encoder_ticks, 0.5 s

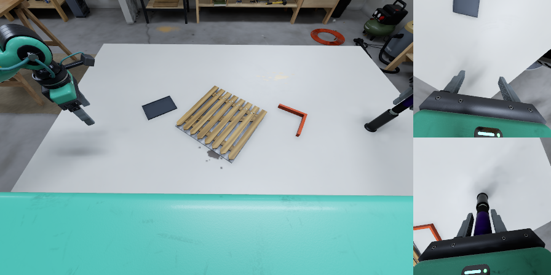R joints 110 73 -123 62 -79 80 17, 549 -735 156, 0 0 -100, -50 -86 0, 42. L joints 103 76 -101 121 -87 90 -15, 462 388 202, 0 1 -100, -87 -50 0, 80. Torso joints 591. Base. Camera 122 -1 607, 52 1 -85, 1 -100 0
3301,2882,643,2758,1154,2958,2236,42,3215,2917,902,3427,1061,3071,1874,80,591,0,0,2048

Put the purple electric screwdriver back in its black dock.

3303,2886,644,2763,1150,2956,2238,70,3215,2917,902,3427,1061,3071,1874,80,591,0,0,2048
